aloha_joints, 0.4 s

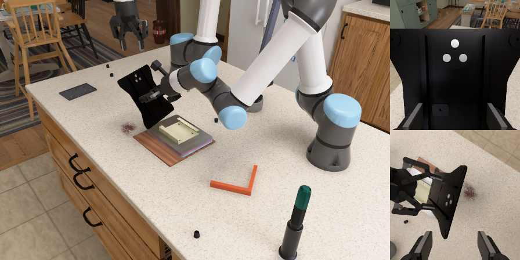R joints 9 -9 100 92 83 -24, 463 -192 341, 0 12 -99, 54 -84 -10, 60. L joints 27 21 122 189 53 -29, 462 -99 182, 23 -80 -56, -96 -29 2, 75. Camera 1036 817 761, -54 -62 -57, -76 65 1
[0.471, 0.370, 2.135, 3.301, 0.918, -0.509, 0.88, 0.153, -0.155, 1.742, 1.614, 1.446, -0.415, 0.70]

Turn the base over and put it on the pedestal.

[0.564, 0.279, 2.134, 3.149, 1.225, -0.320, 0.77, 0.143, -0.164, 1.749, 1.616, 1.452, -0.714, 0.78]
